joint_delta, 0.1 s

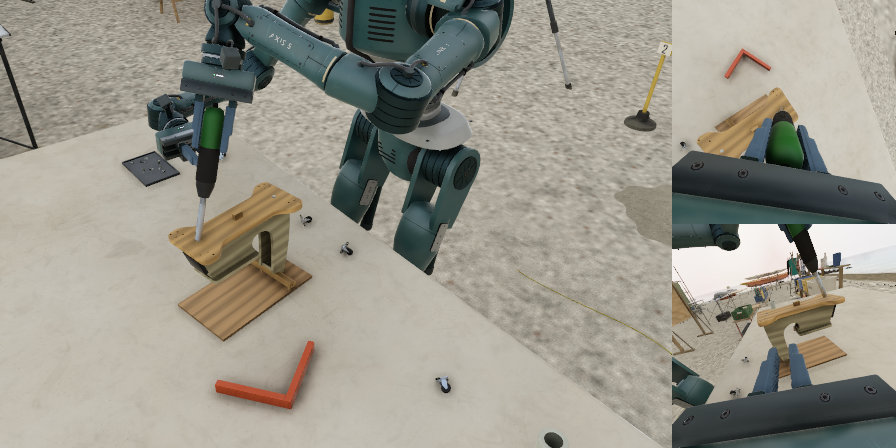R joints 25 27 -26 77 -66 74 -86, 478 -79 181, 0 99 -14, 100 0 0, 15. L joints 82 24 -69 94 54 -109 113, 554 131 344, 41 24 -88, 78 -59 21, 34. Torso joints 453. Base. Camera 902 918 800, -49 -64 -60, -79 61 0

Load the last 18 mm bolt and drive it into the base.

R502504501512500497513500 L528501474504524498513466 T493
